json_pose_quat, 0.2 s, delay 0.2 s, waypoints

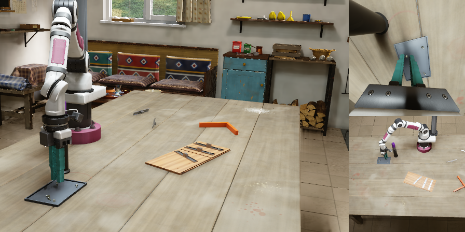R 168 -415 790, 0 0 -100, 94 -34 0, 14. Camera 752 -1339 1242, -26 93 -25, 96 28 4
{"arm": {"position": [0.168, -0.415, 0.790], "rotation": [0.001, 0.818, 0.575, 0.002], "gripper": 0.014}}

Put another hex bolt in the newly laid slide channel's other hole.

{"arm": {"position": [0.167, -0.416, 0.783], "rotation": [0.000, 0.822, 0.570, 0.007]}}
